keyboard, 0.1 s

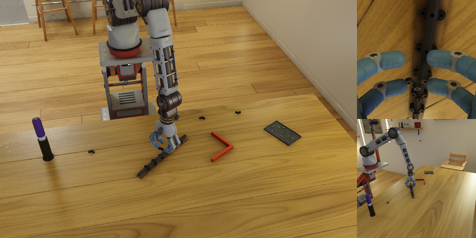R -57 1086 1096, -11 99 -4, 84 7 -54, 22, tips 18 -19 131, 18 19 130, -18 20 131, -18 -19 131. Base. Camera 1125, 0 64 76, 100 -1 0

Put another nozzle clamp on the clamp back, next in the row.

> f4 s4 e2
